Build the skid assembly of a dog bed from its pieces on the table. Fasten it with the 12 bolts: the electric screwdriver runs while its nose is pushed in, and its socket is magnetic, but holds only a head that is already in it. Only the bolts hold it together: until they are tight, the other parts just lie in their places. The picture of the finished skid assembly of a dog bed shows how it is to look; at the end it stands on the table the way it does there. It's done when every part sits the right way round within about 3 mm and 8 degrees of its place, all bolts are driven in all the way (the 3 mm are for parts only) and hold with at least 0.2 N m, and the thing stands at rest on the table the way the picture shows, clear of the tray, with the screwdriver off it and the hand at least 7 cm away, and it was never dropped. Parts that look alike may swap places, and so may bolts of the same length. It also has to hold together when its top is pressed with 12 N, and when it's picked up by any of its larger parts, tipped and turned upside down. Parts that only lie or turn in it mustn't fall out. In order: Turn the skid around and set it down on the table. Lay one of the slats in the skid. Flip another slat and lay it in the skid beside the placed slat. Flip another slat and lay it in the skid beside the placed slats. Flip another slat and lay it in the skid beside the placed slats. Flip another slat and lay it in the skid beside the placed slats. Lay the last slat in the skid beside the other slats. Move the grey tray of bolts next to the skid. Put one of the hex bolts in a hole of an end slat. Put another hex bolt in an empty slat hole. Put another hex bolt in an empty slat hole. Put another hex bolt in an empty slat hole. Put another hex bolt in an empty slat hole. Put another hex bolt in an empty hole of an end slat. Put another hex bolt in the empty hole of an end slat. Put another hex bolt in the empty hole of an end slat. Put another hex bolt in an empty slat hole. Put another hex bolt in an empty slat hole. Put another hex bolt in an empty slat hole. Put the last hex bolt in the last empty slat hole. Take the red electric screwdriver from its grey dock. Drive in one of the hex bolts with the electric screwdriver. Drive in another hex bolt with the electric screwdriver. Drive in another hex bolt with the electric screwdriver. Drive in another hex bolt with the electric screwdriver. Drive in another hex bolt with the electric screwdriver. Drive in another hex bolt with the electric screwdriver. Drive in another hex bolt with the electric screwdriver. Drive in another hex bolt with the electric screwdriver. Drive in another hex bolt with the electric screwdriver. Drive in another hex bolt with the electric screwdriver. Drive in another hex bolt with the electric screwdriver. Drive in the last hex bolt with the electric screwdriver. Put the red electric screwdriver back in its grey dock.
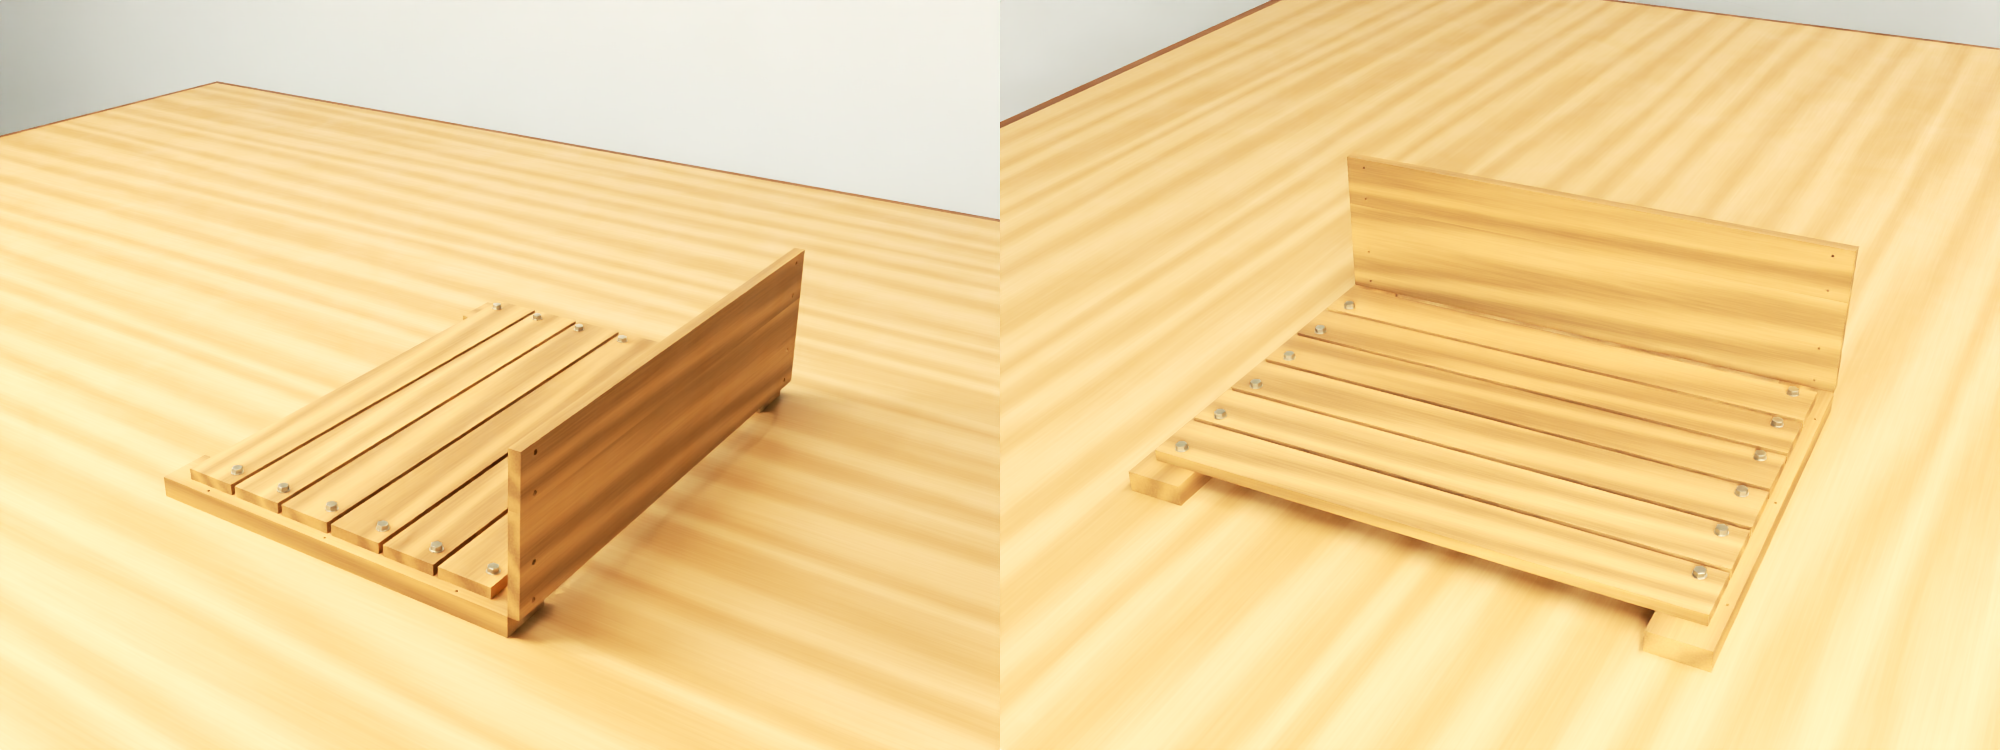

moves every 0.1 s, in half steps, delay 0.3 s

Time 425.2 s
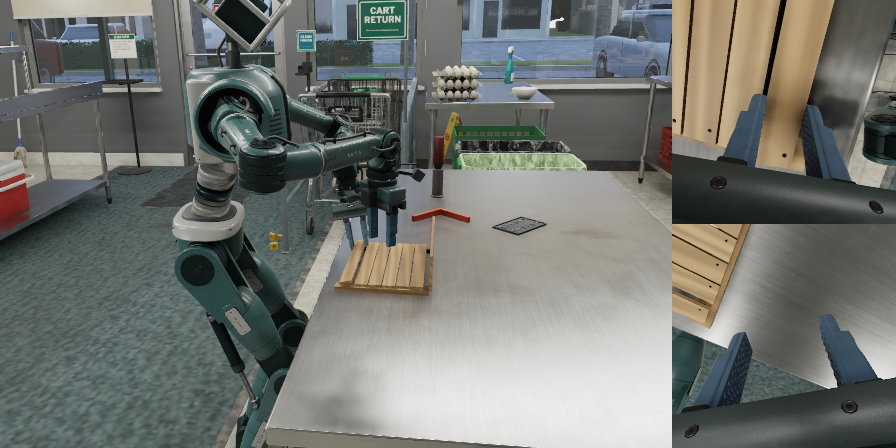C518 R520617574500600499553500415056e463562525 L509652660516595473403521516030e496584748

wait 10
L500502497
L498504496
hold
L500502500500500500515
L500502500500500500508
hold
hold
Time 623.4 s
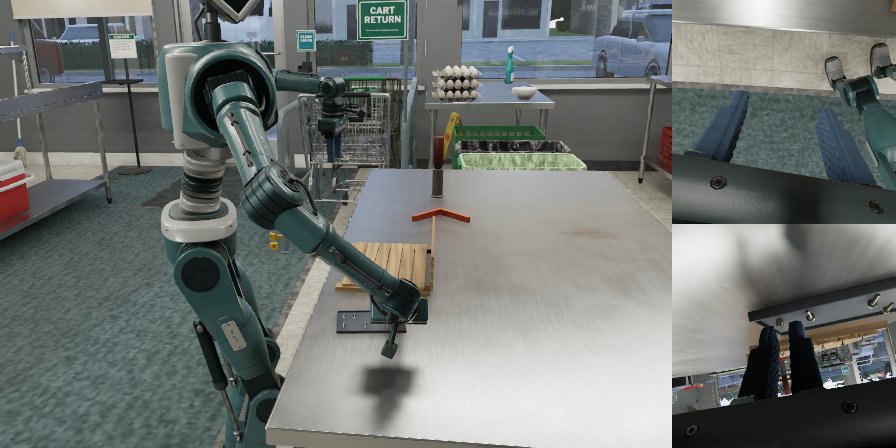C518 R526653551505560580400499506010e469569498 L492603718500600500471500404056e425541752

R498502499
R500504500
R500504500
hold
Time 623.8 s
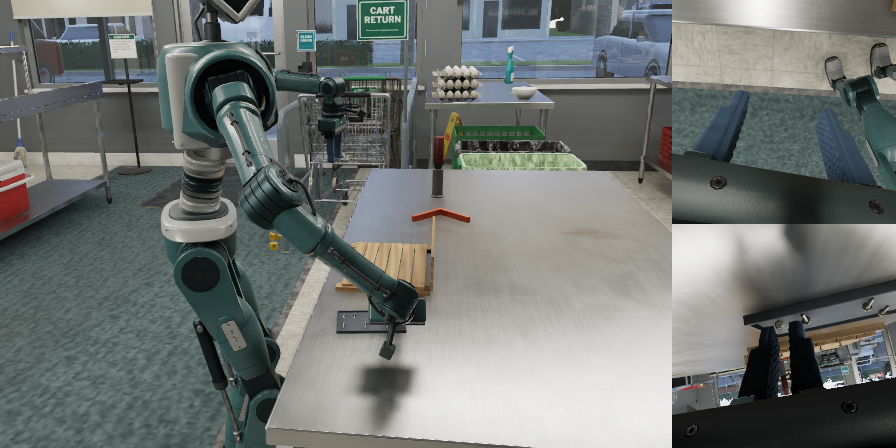C518 R525654551505560580400499506010e469569497 L492603718500600500471500404056e425541752

R500502500
hold
hold
hold
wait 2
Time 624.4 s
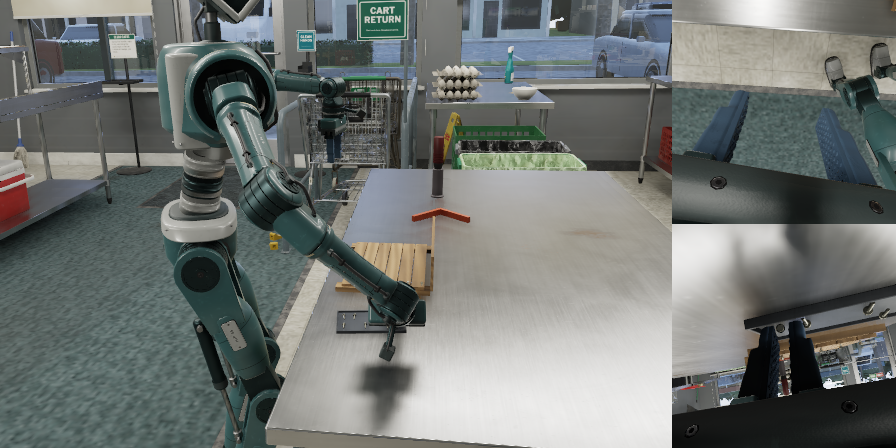C518 R526654551505560580400499506010e469569498 L492603718500600500471500404056e425541752

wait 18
R500502500500500500490
hold
hold
hold
hold
R499486502497494500500
R500466503493486502500
R500460516489478501500
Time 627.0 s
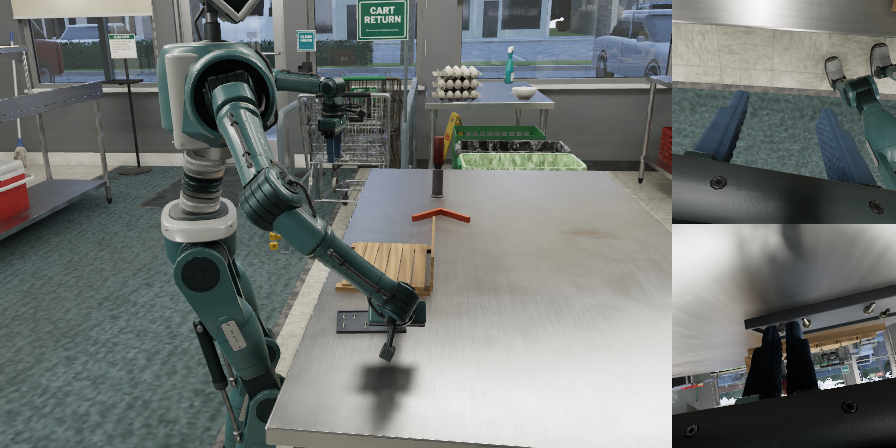C518 R526654551505560580400499506006e469569498 L492603718500600500471500404056e425541752

R497468534487472500500
R495480549484468500500
R494490556484468500500
R493496560486468498500
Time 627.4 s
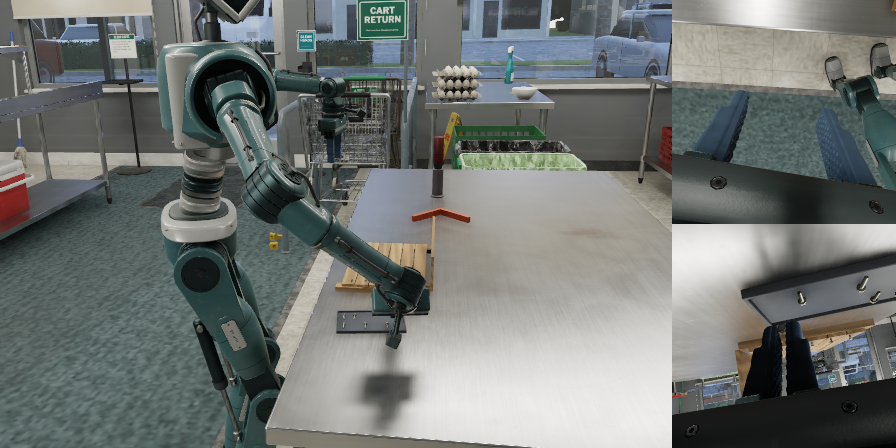C518 R525648553495565576400499494006e472564497 L492603718500600500471500404056e425541752

R494498559484468497500
R494500559483466496500
R493498560484466494500
R492498562487468494500
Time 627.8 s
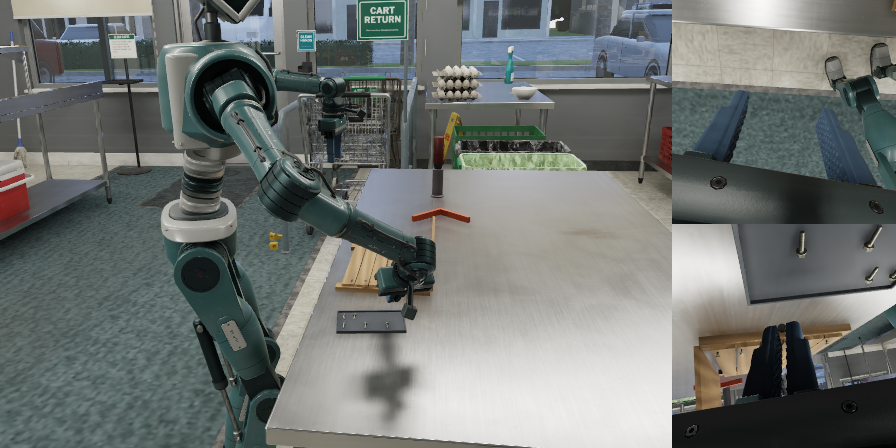C518 R524646566477573565405498469006e479567502 L492603718500600500471500404056e425541752

R490498560487468494500e541512541
R492498562485468493500
R493496563487468491500
R490496560487468491500
